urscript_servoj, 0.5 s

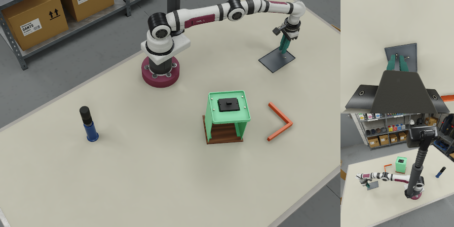R joints -64 79 26 -26 89 -37, 250 520 789, 0 -1 -100, 97 -26 0, 12. Camera 899 -643 2135, -43 33 -84, 61 79 0
servoj([-1.1247, 1.3794, 0.4615, -0.4609, 1.5573, -0.6375])
rq_move(218)

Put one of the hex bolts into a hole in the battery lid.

servoj([-1.1241, 1.3643, 0.5298, -0.4214, 1.4743, -0.6211])
